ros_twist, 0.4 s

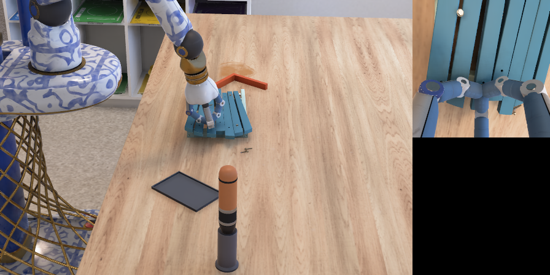R 500 -120 43, 20 17 -96, 95 -28 15, 0, tips 0 -5 132, 6 4 132, -5 4 131. Base. Camera 615 -1759 903, -7 87 -48, 100 8 0

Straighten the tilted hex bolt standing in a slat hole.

twist: {linear: {x: 0.000, y: 0.000, z: 0.000}, angular: {x: 0.00, y: 0.00, z: 0.00}}
gripper: {position: 0.000}
thumb: {thumb_x: 0.000, thumb_y: 0.000, thumb_z: 0.000}
index: {index_x: 0.000, index_y: 0.000, index_z: 0.000}
middle: {middle_x: 0.000, middle_y: 0.000, middle_z: 0.000}
cmd_vel: {linear: {x: 0.000, y: 0.000}, angular: {z: 0.000}}
